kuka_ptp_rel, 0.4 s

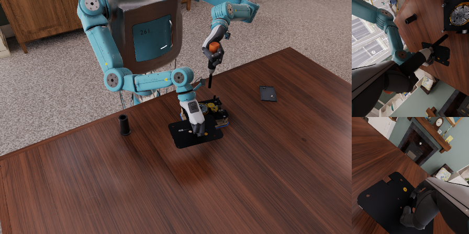R joints 51 6 -39 81 4 -88 49, 610 -101 892, 0 1 -100, 97 -23 0, 13, tips 18 27 107, 18 65 109, 7 45 63. L joints 74 40 -61 121 47 -49 -58, 550 44 1121, 95 -16 -27, 23 94 24, 0, tips 37 -65 102, 19 -34 73, 5 -34 72. Torso joints 308. Base. Camera 1151 -565 1698, -58 39 -72, 56 83 0

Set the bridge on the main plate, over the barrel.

R: PTP_REL {A1 0.83, A2 -1.81, A3 -0.30, A4 -1.81, A5 -1.34, A6 -0.67, A7 1.49}
R: GRIP(0.0)
